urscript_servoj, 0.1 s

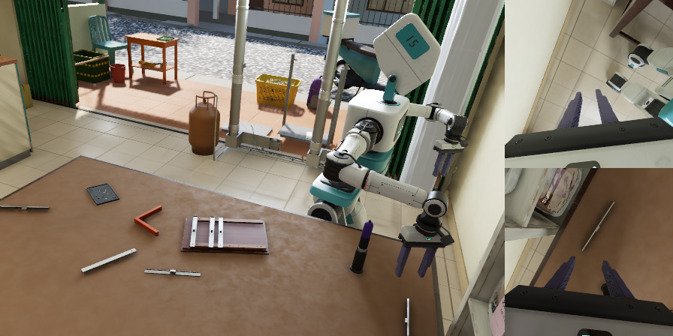R joints 87 93 -90 94 -89 88 57, 348 -566 887, -1 1 -100, -83 -56 0, 66. L joints 73 55 -70 128 -93 101 26, 350 215 909, -1 0 -100, -70 -71 1, 34. Torso joints 336. Base. Camera 306 -1668 1703, -40 79 -46, 87 49 9
servoj([1.5216, 1.6313, -1.5708, 1.6437, -1.5605, 1.5305, 0.9899]) # right
rq_move(124) # right
servoj([1.2815, 0.9665, -1.2144, 2.2290, -1.6202, 1.7652, 0.4459]) # left
rq_move(187) # left
set_torso([0.336])
set_base([0.000, 0.000, 0.0000])

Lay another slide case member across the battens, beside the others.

servoj([1.4658, 1.5462, -1.6018, 1.4325, -1.5539, 1.4367, 1.0728]) # right
set_base([0.000, 0.000, 0.0003])
